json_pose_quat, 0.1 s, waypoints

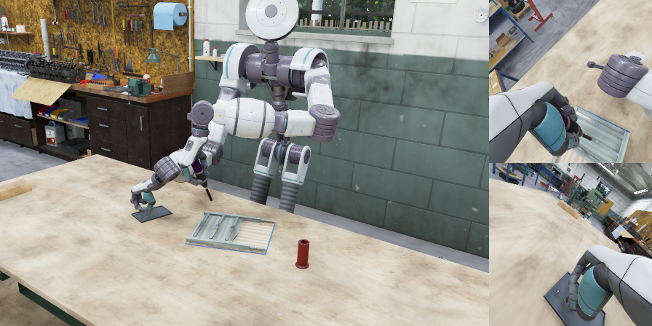R 748 -203 788, -3 -7 -100, 5 -100 7, 0, tips 24 50 132, 28 66 135, 9 54 86. L 729 95 1011, -44 11 -89, -87 19 45, 23, tips 21 -30 153, 34 -73 154, 7 -74 154. Base. Camera 1921 1086 1608, -79 -52 -33, -56 83 3
{"right": {"position": [0.748, -0.203, 0.788], "rotation": [0.037, 0.999, 0.024, -0.016], "gripper": 0.000, "thumb": [0.024, 0.050, 0.132], "index": [0.028, 0.066, 0.135], "middle": [0.009, 0.054, 0.086]}, "left": {"position": [0.729, 0.095, 1.011], "rotation": [0.139, 0.609, -0.758, -0.187], "gripper": 0.023, "thumb": [0.021, -0.030, 0.153], "index": [0.034, -0.073, 0.154], "middle": [0.007, -0.074, 0.154]}, "base": [0.000, 0.000, 0.000]}

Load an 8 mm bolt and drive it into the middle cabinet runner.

{"right": {"position": [0.743, -0.191, 0.794], "rotation": [0.096, 0.988, 0.112, -0.042], "thumb": [0.024, 0.052, 0.132], "index": [0.028, 0.064, 0.134]}, "left": {"position": [0.728, 0.094, 1.012], "rotation": [0.139, 0.609, -0.758, -0.185], "gripper": 0.008, "thumb": [0.025, -0.065, 0.142], "index": [0.030, -0.054, 0.147], "middle": [0.007, -0.056, 0.144]}}
